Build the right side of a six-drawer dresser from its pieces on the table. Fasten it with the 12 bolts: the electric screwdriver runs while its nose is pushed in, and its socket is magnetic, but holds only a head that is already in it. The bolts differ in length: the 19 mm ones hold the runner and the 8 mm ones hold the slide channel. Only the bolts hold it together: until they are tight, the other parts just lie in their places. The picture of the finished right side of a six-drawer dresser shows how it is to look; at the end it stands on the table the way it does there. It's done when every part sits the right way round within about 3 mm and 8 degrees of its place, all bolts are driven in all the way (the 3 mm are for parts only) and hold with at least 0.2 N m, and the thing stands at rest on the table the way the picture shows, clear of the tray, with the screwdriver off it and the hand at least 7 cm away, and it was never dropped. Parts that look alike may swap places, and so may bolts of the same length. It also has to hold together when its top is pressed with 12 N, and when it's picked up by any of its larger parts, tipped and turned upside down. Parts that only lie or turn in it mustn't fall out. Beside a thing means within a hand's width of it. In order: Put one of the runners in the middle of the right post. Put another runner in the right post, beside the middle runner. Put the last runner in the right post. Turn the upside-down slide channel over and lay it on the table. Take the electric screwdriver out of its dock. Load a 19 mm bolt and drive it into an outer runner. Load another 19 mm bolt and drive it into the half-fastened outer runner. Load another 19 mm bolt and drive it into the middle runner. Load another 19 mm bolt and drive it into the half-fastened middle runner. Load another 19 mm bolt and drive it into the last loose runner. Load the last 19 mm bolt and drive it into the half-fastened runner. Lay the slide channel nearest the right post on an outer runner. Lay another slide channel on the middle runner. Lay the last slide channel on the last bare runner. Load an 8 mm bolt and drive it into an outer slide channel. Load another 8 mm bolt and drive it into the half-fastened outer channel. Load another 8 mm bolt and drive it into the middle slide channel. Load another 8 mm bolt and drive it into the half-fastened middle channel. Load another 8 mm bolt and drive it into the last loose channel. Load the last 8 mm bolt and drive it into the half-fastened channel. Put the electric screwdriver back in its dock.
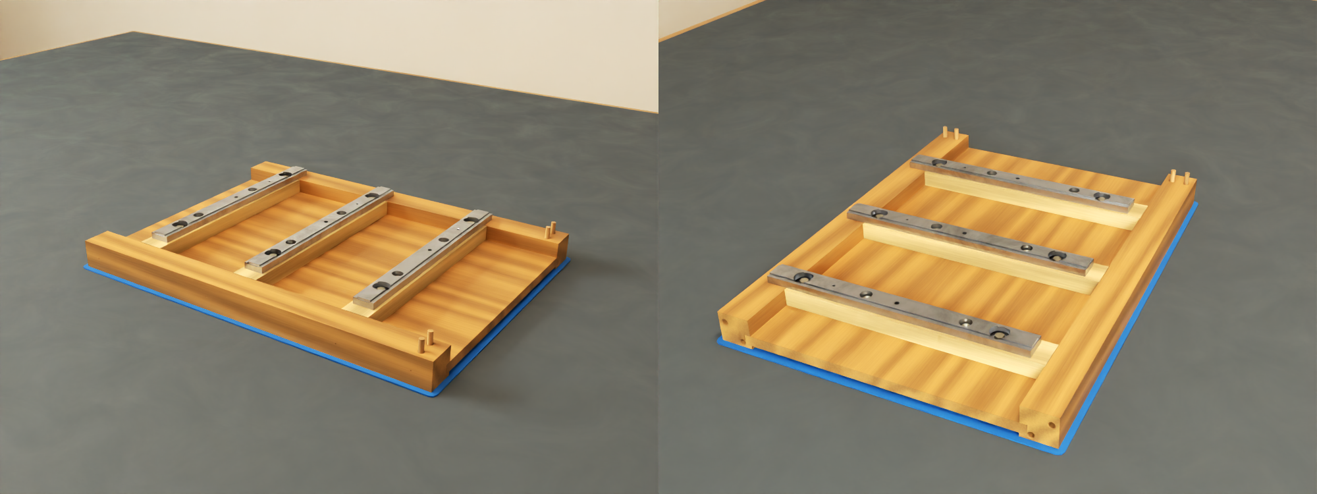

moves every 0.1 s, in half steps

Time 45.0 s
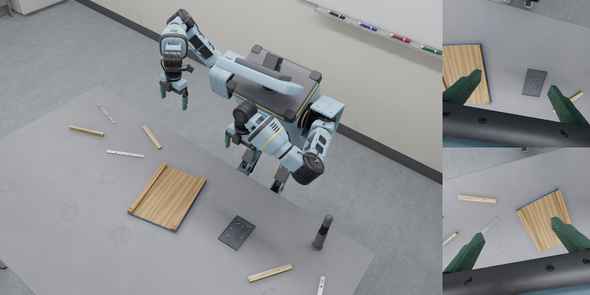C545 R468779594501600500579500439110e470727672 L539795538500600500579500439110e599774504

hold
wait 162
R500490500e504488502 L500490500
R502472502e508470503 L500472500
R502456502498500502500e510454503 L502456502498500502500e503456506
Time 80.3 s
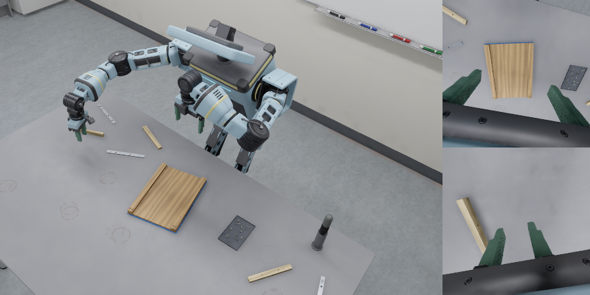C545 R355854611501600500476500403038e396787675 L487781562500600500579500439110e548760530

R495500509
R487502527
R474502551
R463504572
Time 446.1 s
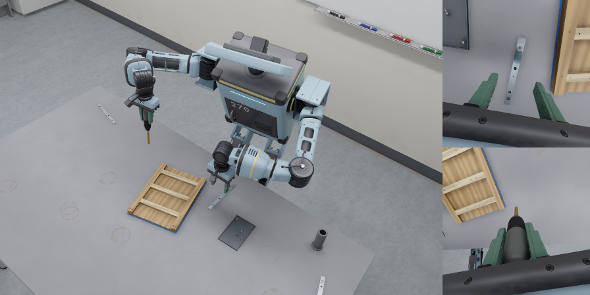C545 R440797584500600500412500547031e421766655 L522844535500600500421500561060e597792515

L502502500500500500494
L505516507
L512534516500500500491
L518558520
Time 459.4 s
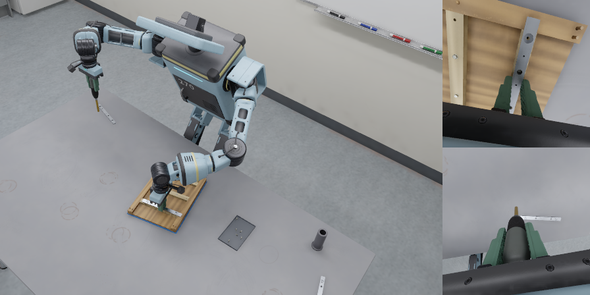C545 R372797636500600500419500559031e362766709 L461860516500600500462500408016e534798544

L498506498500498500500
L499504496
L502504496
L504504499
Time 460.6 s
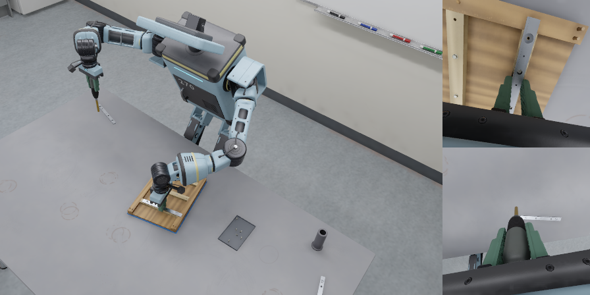C545 R372797636500600500419500559031e362766709 L462860516500600500462500407016e533798544

L496504498500502500500
L498504498500504500500
L500504500500502500500
L500504500500500500500
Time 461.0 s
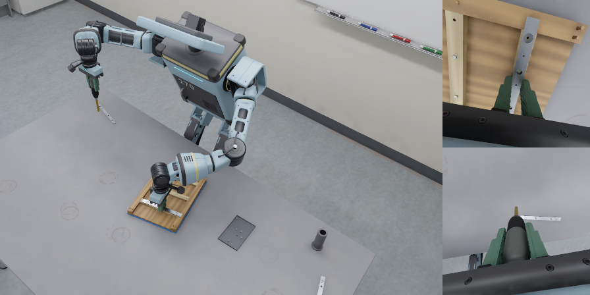C545 R372797636500600500419500559031e362766709 L461860516500600500461500408016e533798544

hold
hold
hold
hold
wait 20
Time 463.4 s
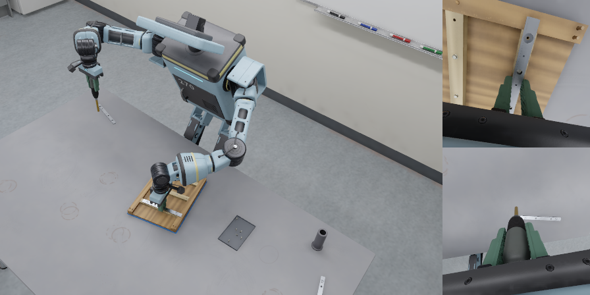C545 R372797636500600500419500559031e362766709 L461860516500600500461500408016e533798544

hold
hold
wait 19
L500504500500500500525
hold
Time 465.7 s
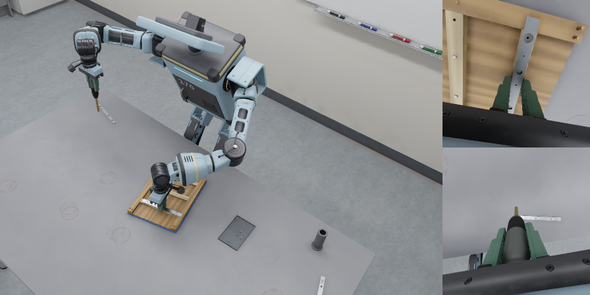C545 R372797636500600500419500559031e362766709 L461860516500600500461500408025e533798544

L500500500
hold
L502492500
L502480500
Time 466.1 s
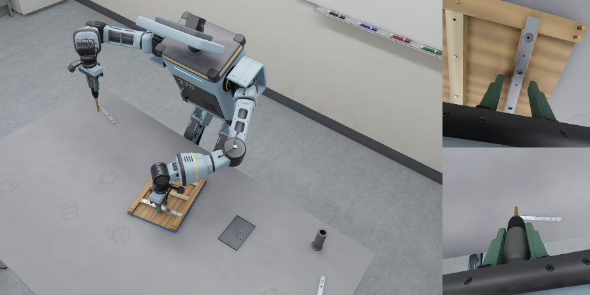C545 R372797636500600500419500559031e362766709 L462860516500600500461500408041e533798544

L500462500
L498440500
L500432502
L500442500
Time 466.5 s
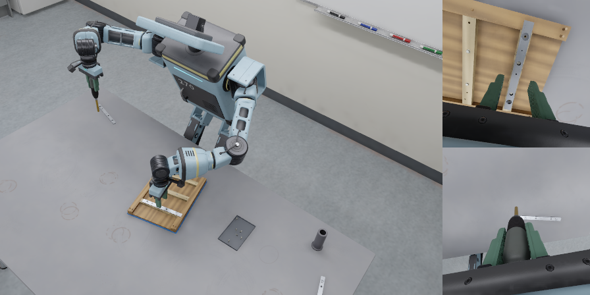C545 R372797636500600500419500559031e362766709 L461848516500600500461500408041e534793542

L500464500
L500482500
hold
hold
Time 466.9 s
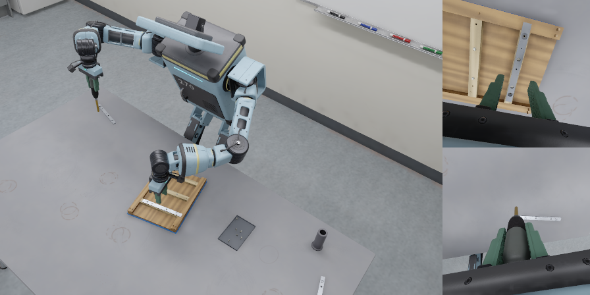C545 R372797636500600500419500559031e362766709 L461843516500600500461500408041e535791542

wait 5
B500502500
B500506500
B500509500
B501512500
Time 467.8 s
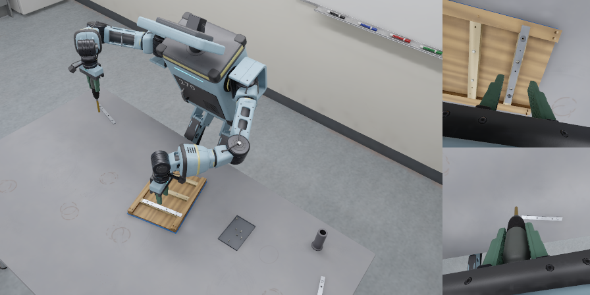C545 R373797635500600500419500559031e364766708 L463843515500600500461500408041e536791540

B501515500
B501519500
B501522500
B501524500
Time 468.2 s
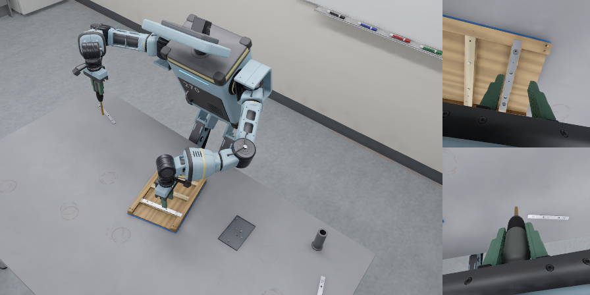C545 R378798630500600500419500559031e370766702 L468843510500600500461500408041e542791535

B501526500
B502529500
B502531500
B502533500
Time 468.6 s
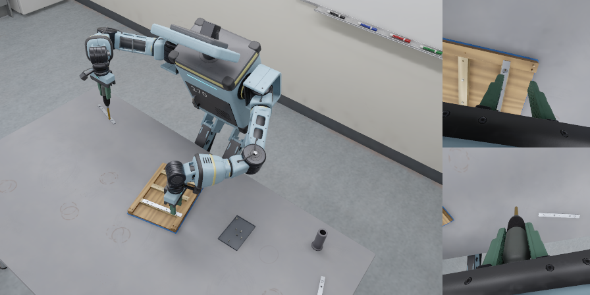C545 R389797621500600500419500559031e380766694 L479843501500600500461500408041e552791527

B501534500
L500500500 B501536500
B502537500
B502538500
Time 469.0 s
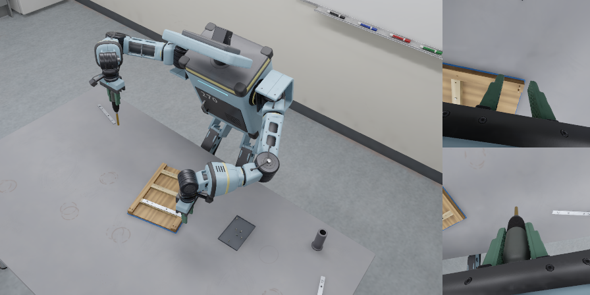C545 R402797612500600500419500559031e392766684 L491843491500600500461500408041e564791517

B502538500
B502538500
B502538500
B502538500
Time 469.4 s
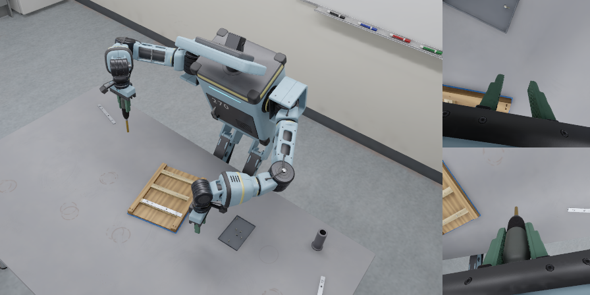C545 R415797601500600500419500559031e406766674 L505843481500600500461500408041e578791506

B502537500
B502536500
B502534500
B501533500
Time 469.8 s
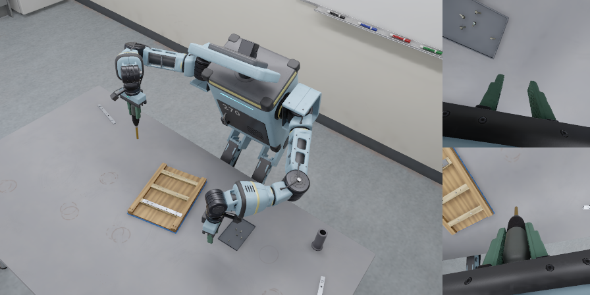C545 R427797590500600500419500559031e418766663 L517843470500600500461500408041e590791496

B501531500
B501529500
B502527500
B502525500
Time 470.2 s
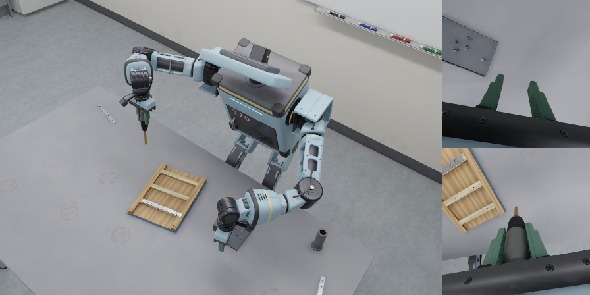C545 R438797582500600500419500559031e428766655 L527843462500600500461500408041e600791488

B501522500
B501519500
B501516500
B500513500
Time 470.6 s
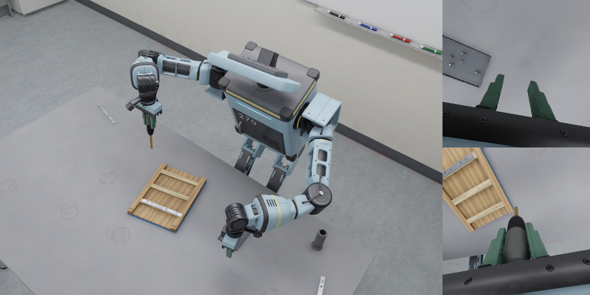C545 R444797577500600500419500559031e435766650 L534843456500600500461500408041e607791482

B500510500
B500506500
B500503500
hold
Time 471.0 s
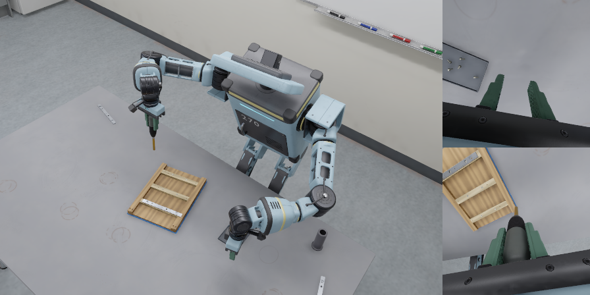C545 R447797575500600500419500559031e438766648 L537843455500600500461500408041e610791480

hold
hold
hold
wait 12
L513500494500506500500
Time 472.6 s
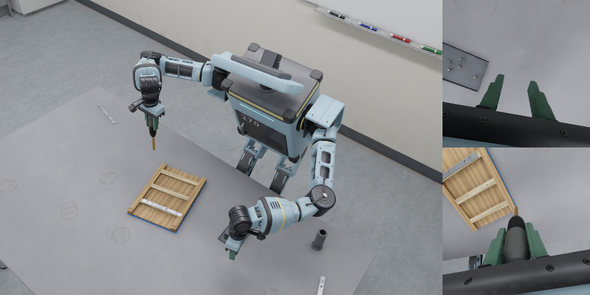C545 R447797575500600500419500559031e438766648 L536843455500600500461500408041e609791480

L528500487500514500503
L551500476500526500500
L575502467500538500500
L588502460500546500500
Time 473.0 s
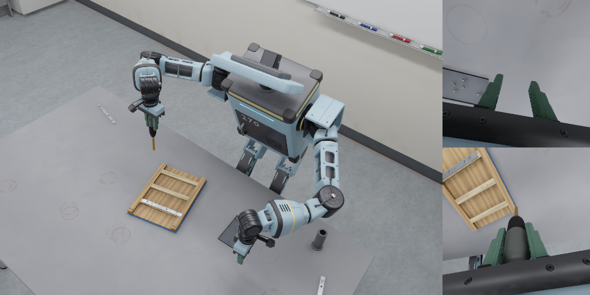C545 R447797575500600500419500559031e438766648 L547843450500600500444500417044e619790479

L592500457502550500505
L594500457502552500500
L596500457500550500503
L596500457500550500500
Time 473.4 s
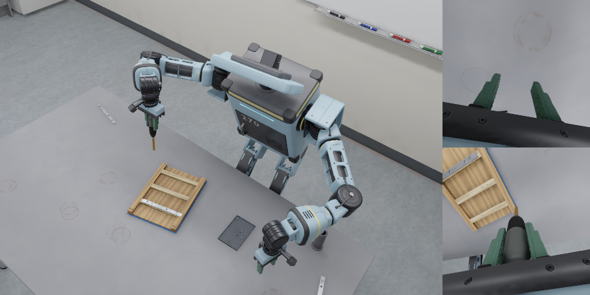C545 R447797575500600500419500559031e438766648 L568843440500600500417500444052e635788480

L594500457500550500500
L592502455500550500500
L594502455500552500505
L594502455500552500500
